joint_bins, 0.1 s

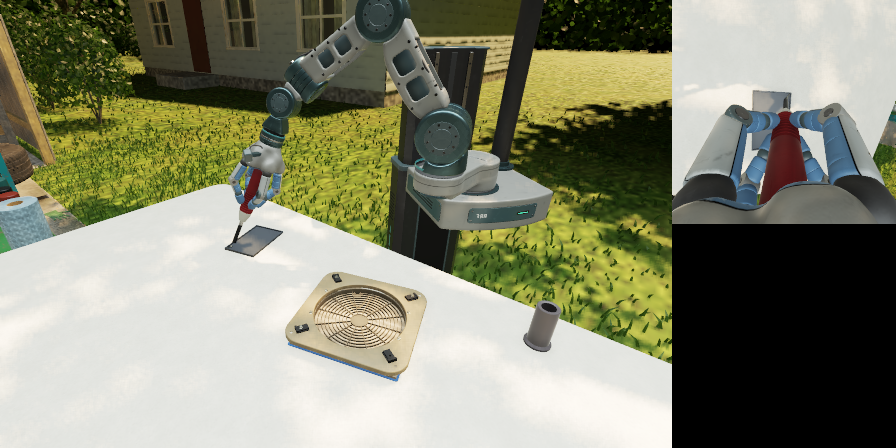R joints 54 66 26 110 -14 24 51, -10 -569 141, 2 -40 -91, -96 -26 9, 27, tips 0 -21 156, 24 0 156, 0 25 156, -23 0 157. Torso joints 584. Base. Camera 879 -498 523, -87 15 -47, 17 98 0

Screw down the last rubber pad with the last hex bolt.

127 140 127 142 117 110 132 19 128 128 128 128 128 128 128 128 128 128 128 128 128 128 128 128
